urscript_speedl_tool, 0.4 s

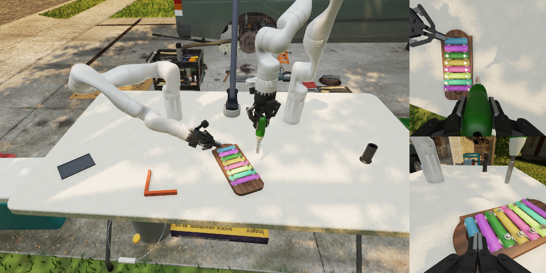R 29 733 858, 88 47 -1, -1 0 -100, 0. L 202 550 767, 1 100 0, 94 -1 33, 36. Camera 790, -2 62 78, 100 3 0

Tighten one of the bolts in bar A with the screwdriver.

speedl(in_tool([-0.033, 0.000, 0.018, 0.00, 0.00, 0.00]), a=5) # right
rq_move(255) # right
speedl(in_tool([0.125, -0.173, 0.034, 0.00, 0.00, 0.00]), a=5) # left
rq_move(177) # left
